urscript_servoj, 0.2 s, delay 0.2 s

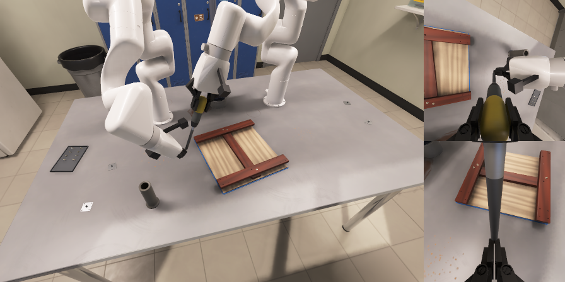R joints 27 8 -32 128 35 69 -140, 451 -253 131, -23 50 -83, 91 42 0, 2. L joints 43 6 10 108 7 42 64, 406 -157 296, 18 -39 -90, 22 -88 42, 34. Camera 940 -231 658, -69 14 -71, 22 98 -2
servoj([0.4742, 0.1326, -0.5568, 2.2346, 0.6172, 1.1986, -2.4469]) # right
rq_move(250) # right
servoj([0.7523, 0.0969, 0.1782, 1.8884, 0.1247, 0.7317, 1.1130]) # left
rq_move(157) # left

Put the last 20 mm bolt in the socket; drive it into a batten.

servoj([0.4734, 0.1323, -0.5570, 2.2332, 0.6180, 1.2023, -2.4475]) # right
rq_move(255) # right
servoj([0.7695, 0.0953, 0.1625, 1.8949, 0.1148, 0.7239, 1.4682]) # left
rq_move(255) # left
